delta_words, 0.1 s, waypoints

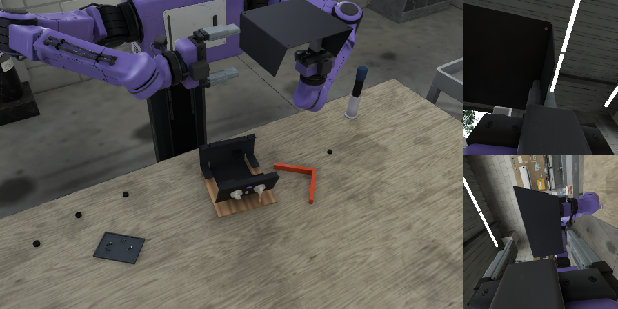R 4 444 807, 87 0 49, 0 100 0, 93. L 220 440 933, -1 -100 -1, 87 -1 49, 5. Base. Camera 919, 1 68 73, 100 -1 0

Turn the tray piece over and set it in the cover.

R away 1 tipaway 0 L up 2 away 1 tipnear 1 tipleft 1 close 5 B500500500
